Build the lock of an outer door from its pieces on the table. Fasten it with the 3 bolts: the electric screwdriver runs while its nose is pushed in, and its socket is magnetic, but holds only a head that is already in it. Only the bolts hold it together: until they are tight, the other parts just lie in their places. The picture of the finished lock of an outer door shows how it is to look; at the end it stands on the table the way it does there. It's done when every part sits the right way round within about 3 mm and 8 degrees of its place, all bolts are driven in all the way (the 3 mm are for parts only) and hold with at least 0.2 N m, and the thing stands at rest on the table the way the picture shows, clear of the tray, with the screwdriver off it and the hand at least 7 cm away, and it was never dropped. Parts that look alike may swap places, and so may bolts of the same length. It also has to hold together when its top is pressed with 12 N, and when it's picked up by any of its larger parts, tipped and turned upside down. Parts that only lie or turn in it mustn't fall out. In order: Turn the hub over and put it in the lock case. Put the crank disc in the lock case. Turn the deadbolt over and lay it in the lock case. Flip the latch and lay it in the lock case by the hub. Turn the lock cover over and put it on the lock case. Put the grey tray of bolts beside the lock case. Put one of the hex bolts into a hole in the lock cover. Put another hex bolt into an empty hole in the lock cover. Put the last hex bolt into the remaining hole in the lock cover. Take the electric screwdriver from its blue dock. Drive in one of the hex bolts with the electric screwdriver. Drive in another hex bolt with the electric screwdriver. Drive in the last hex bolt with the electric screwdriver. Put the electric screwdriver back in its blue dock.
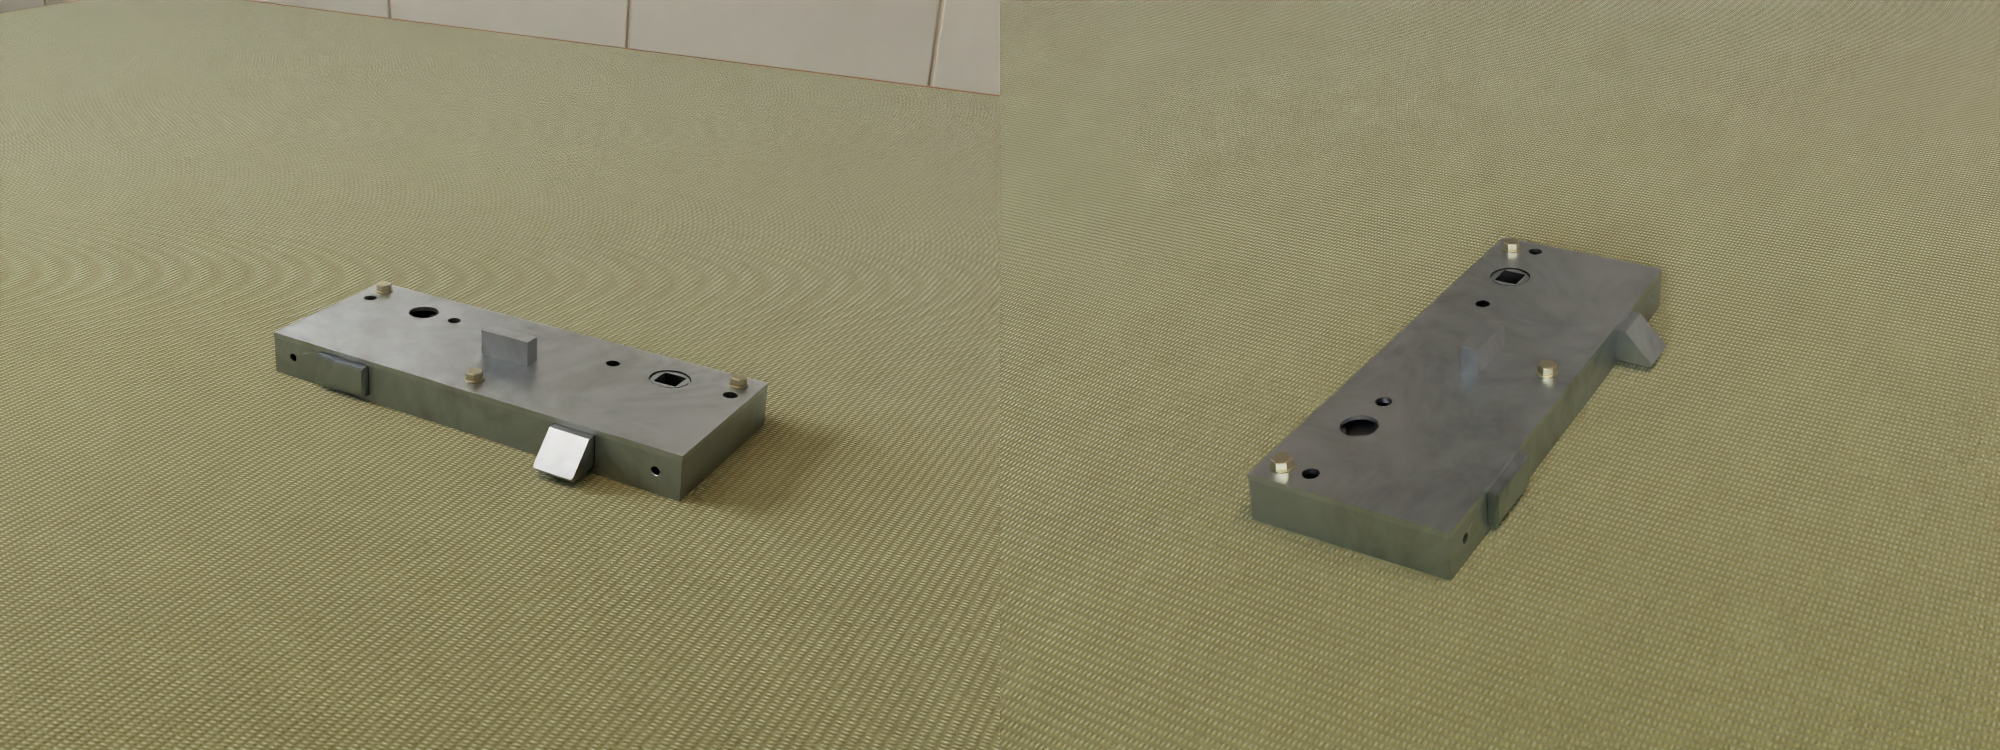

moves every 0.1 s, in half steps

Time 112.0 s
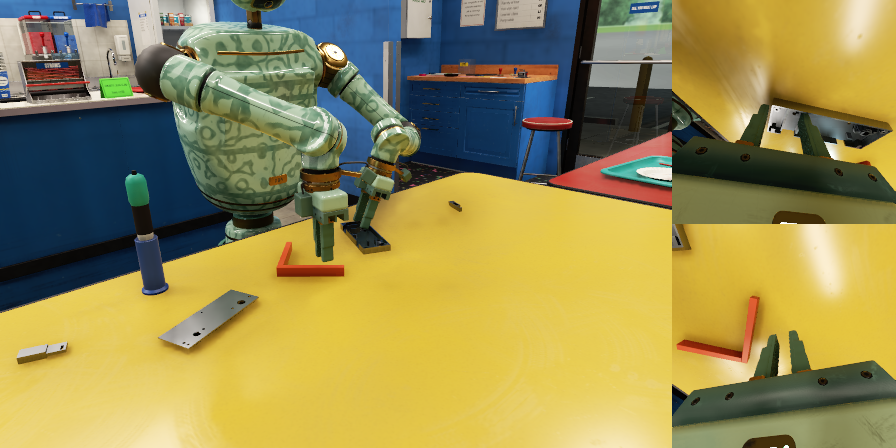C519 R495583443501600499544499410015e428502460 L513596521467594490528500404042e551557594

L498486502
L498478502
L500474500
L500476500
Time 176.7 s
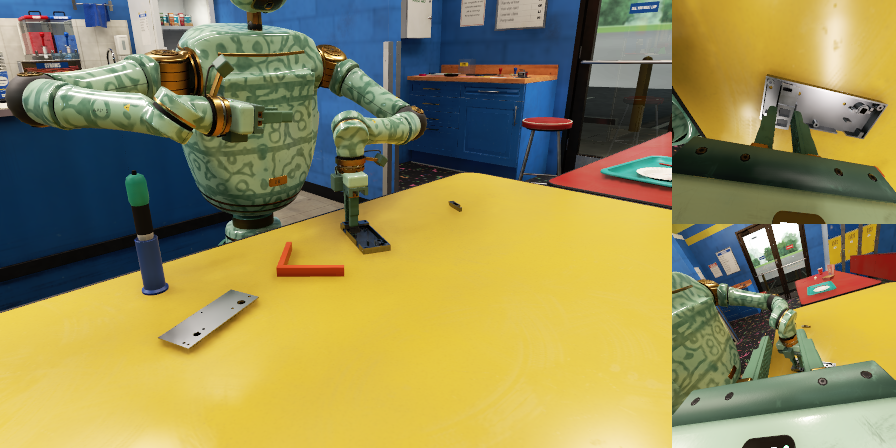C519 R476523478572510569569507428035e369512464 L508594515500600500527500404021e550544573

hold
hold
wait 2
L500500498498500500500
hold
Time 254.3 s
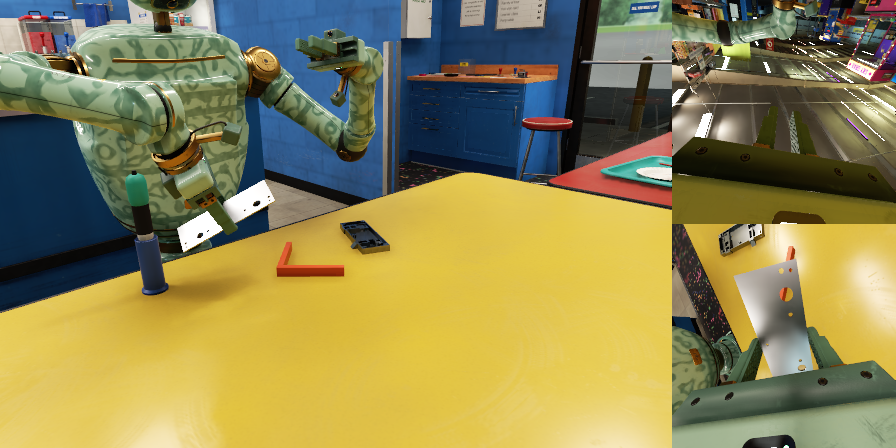C519 R455558438531583547535536413062e367498417 L485492479447480418584479451019e510558572

R516432550554542506500e478508496 L448530482464488426500
R514434550556540508500 L450550482466488426500
R512432548556536510500 L454566484468490430500
R510432546558532512500 L456576486470494436500
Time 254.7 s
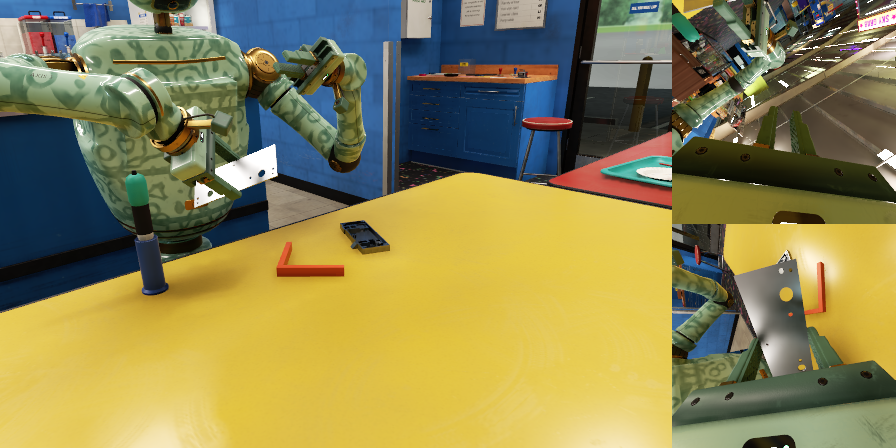C519 R459544448543563565507570429062e362500417 L475503475445488417562427470019e504565566

R510436546560530514500 L462582490474496446500
R512440546560526516500 L468582492478496456500e436544516
R512442544560522518500 L476568494484498468500
R510446544562518518500 L484546498490500478500
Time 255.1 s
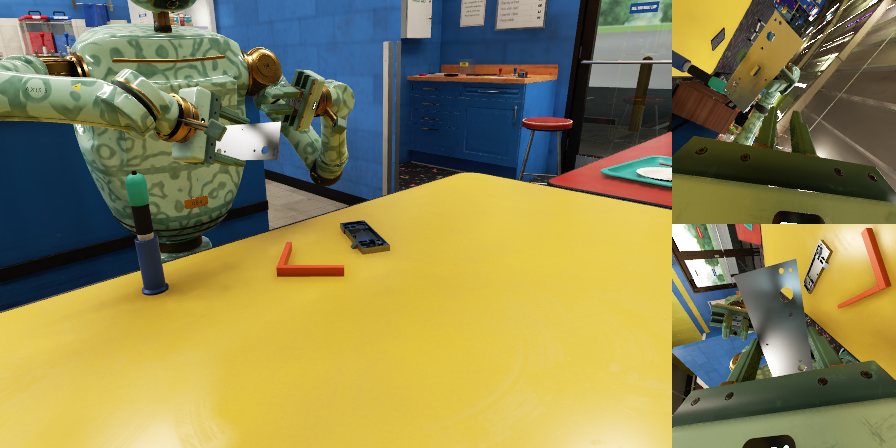C519 R461531457551537578486593466062e360504416 L468519473444493418534407485019e491574569

R510454540560514518500 L492526498496500488500
R510458536556510518500
R508466530544506514500 L498502500
R504478522530504510500
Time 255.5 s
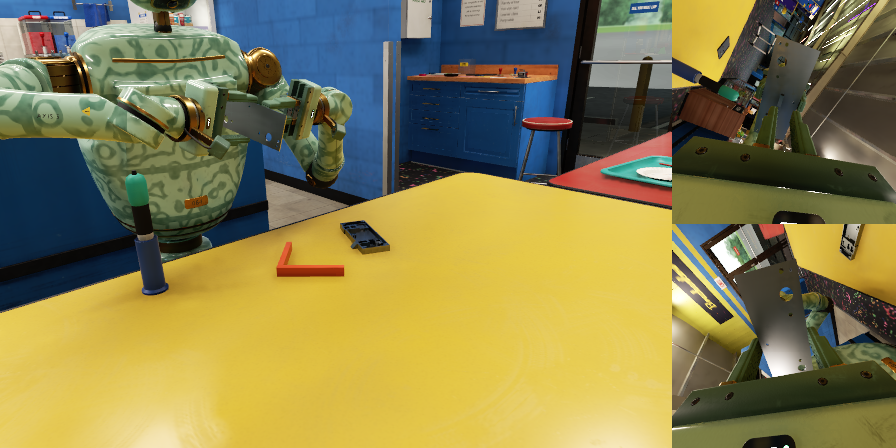C519 R463523464555511583472596505062e360510416 L467523472444494418529405487019e490575570

R502488512518502506500
L500498502
hold
hold
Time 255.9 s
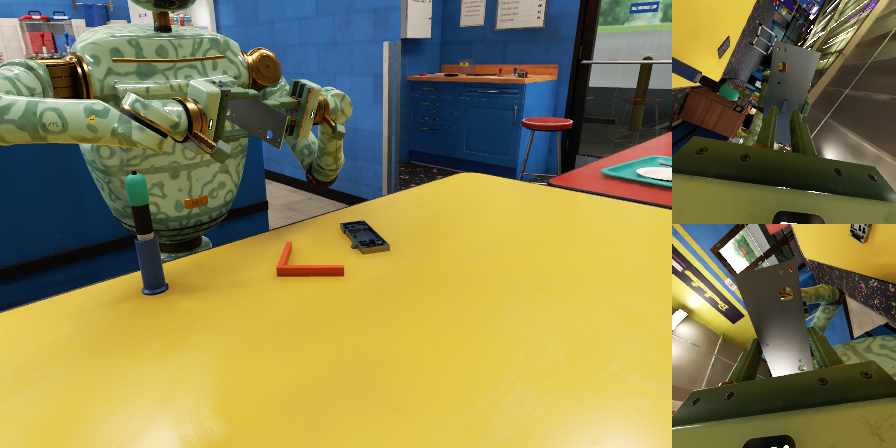C519 R464522466555506583469594513062e360512416 L467523472444494418529405487019e490575570

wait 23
L498500498
L496498496
L494498494
L494498494500498500500
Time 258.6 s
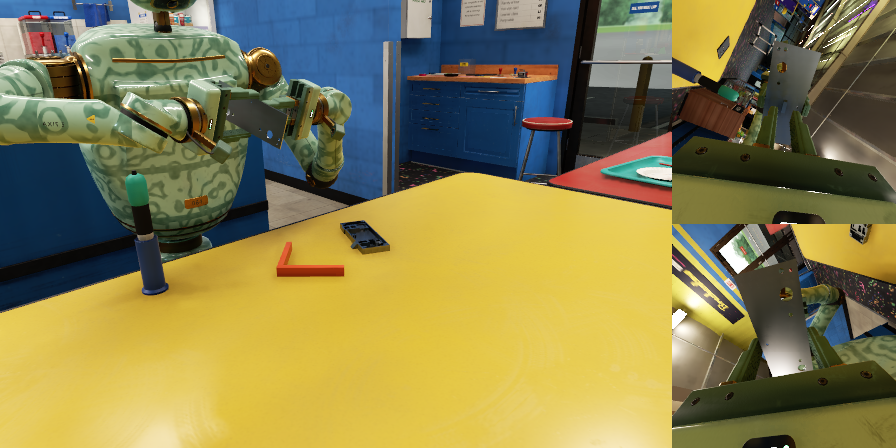C519 R464522466555506583469594513062e360512416 L467523472444494418529405487019e490575569

L494498492
L492498492
L492498492
L492498492
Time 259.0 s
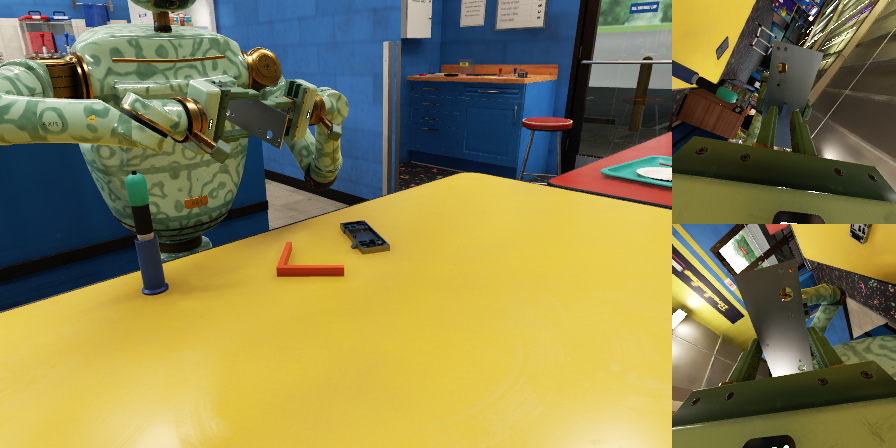C519 R464522466555506583469594513062e360512416 L465523470444494417530405487019e489575567

L494498492
L494498494500498500500
L492498494
L492498494e492504488
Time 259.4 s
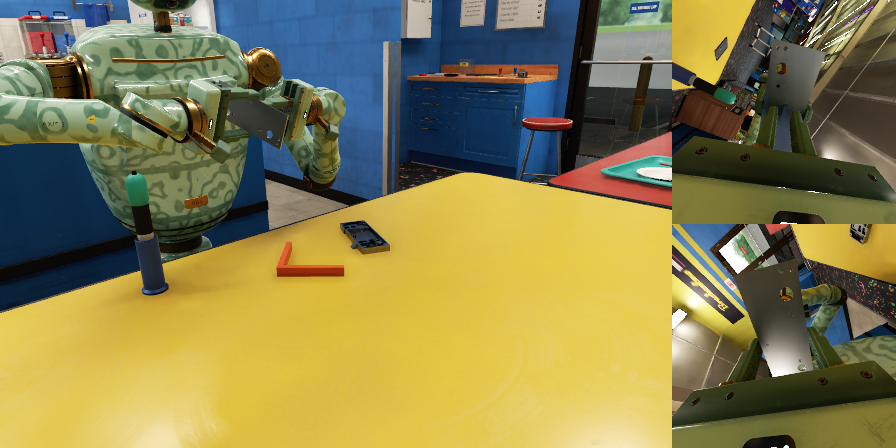C519 R464522466555506583469594513062e360512416 L464522468445494417530405487019e488575565

L494498492
L494498492
L494498492
L494498492
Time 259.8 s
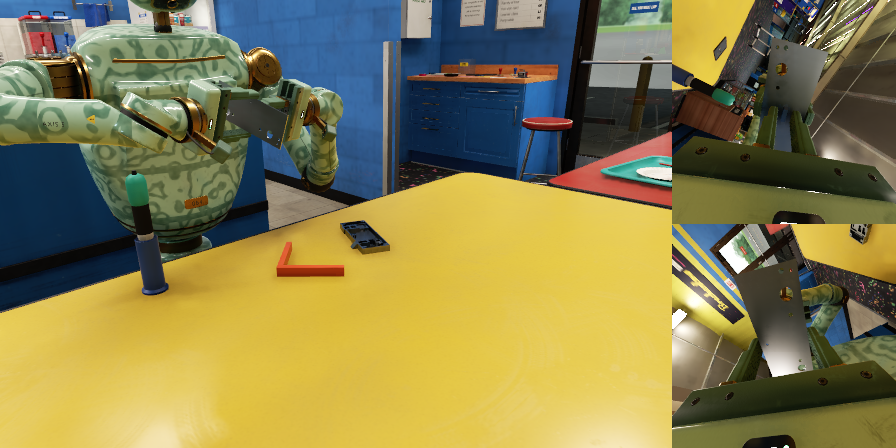C519 R464522466555506583469594513062e360512416 L463522466445494417530405487019e487576563

L494498492
L494498492
L494498494
L500500502
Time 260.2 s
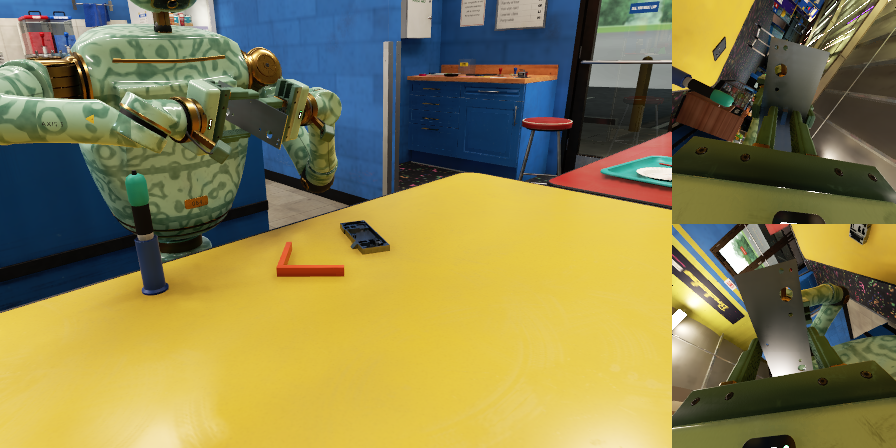C519 R463522465555507583469594513062e360512416 L462522464445494417530405487019e487576561

hold
hold
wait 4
L500498502
L500498504
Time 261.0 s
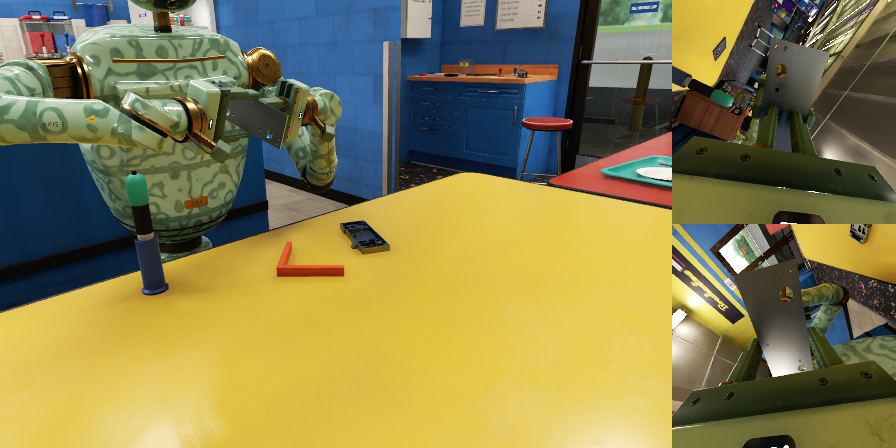C519 R464522466555506583469594513062e360512416 L462522465445494417530405487019e487576562

hold
L498498504500500500497
L498498502
L500500500500500500497
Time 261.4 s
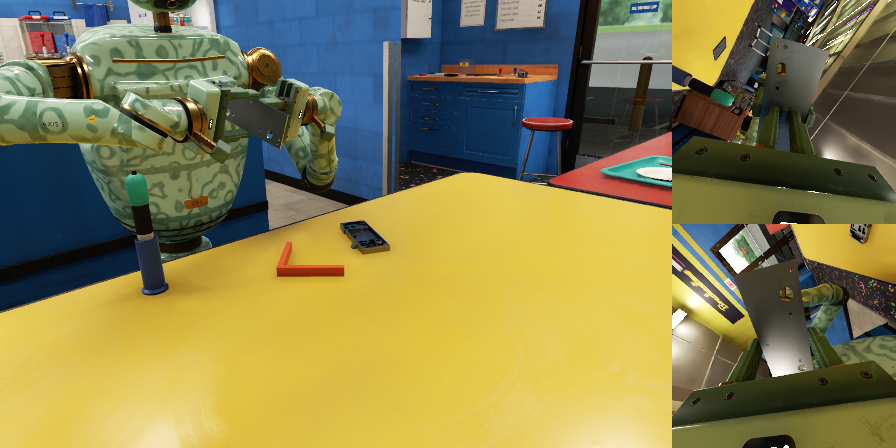C519 R464522466555506583469594513062e360512416 L462522465445494417530405487013e487576562

L500500500
L500498502500500500497
L498498502
L498498502500500500497
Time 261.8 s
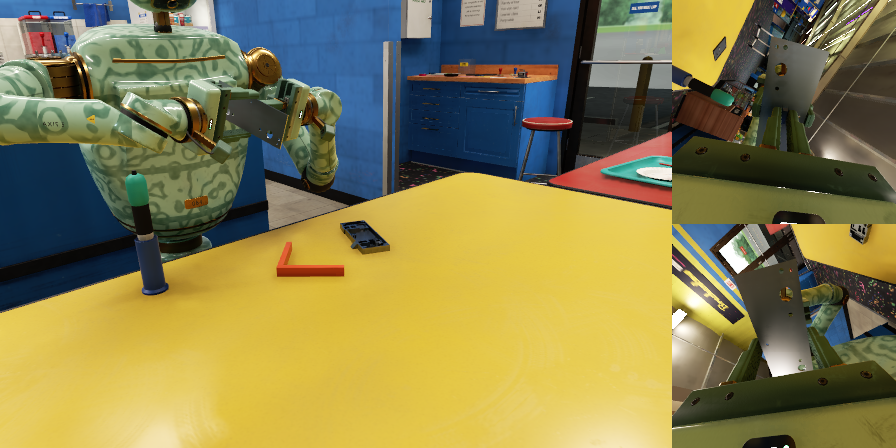C519 R464522466555506583469594513062e360512416 L462522465445494417530405487005e487576562

hold
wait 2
L500500500500500500497
hold
hold
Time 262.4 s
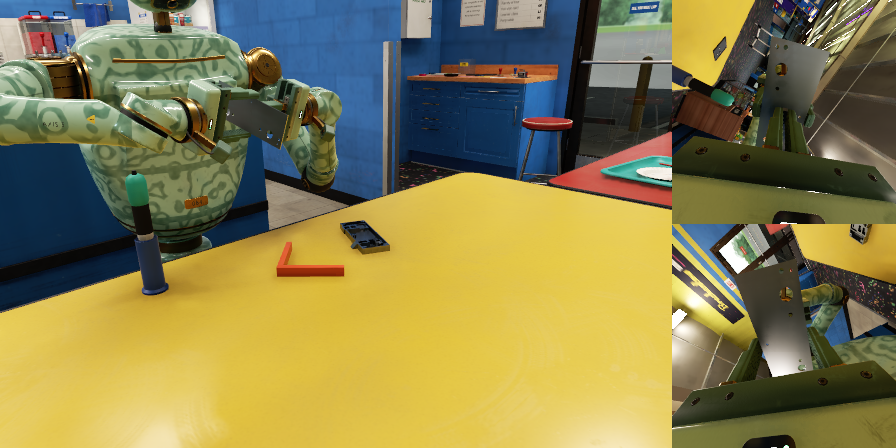C519 R464522466555506583469594513062e360512416 L462522465445494417530405487005e487576562

L498498502500500500507
hold
hold
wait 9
R500500500500500500515
